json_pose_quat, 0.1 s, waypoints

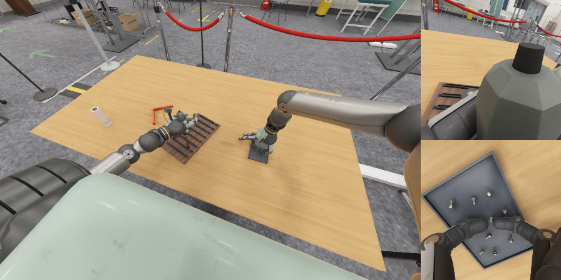R 566 -72 5, -9 9 -99, 38 92 5, 5, tips 0 -12 129, 23 102 130, 0 11 130, -23 100 132. L 536 257 161, 91 -42 -9, -39 -90 19, 0, tips 0 0 138, 23 33 50, 0 17 77, -23 33 50. Base. Head 20 55. Camera 122 27 635, 54 20 -82, 35 -94 0
{"right": {"position": [0.566, -0.072, 0.005], "rotation": [0.054, -0.192, -0.979, -0.037], "gripper": 0.005, "thumb": [0.000, -0.012, 0.129], "index": [0.023, 0.102, 0.130], "middle": [0.000, 0.011, 0.130], "ring": [-0.023, 0.100, 0.132]}, "left": {"position": [0.536, 0.257, 0.161], "rotation": [0.206, 0.733, -0.089, 0.642], "gripper": 0.000, "thumb": [0.000, 0.000, 0.138], "index": [0.023, 0.033, 0.050], "middle": [0.000, 0.017, 0.077], "ring": [-0.023, 0.033, 0.050]}, "base": [0.000, 0.000, 0.000], "head": [0.354, 0.959]}

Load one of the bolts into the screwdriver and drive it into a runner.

{"right": {"gripper": 0.006, "index": [0.023, 0.102, 0.129], "middle": [0.000, 0.010, 0.130], "ring": [-0.023, 0.104, 0.128]}, "left": {"position": [0.519, 0.241, 0.170], "rotation": [0.166, 0.708, -0.129, 0.675], "thumb": [0.000, -0.017, 0.131], "index": [0.022, -0.012, 0.020], "middle": [0.001, -0.011, 0.020], "ring": [-0.022, -0.014, 0.020]}, "base": [0.000, -0.001, 0.000], "head": [0.350, 0.959]}
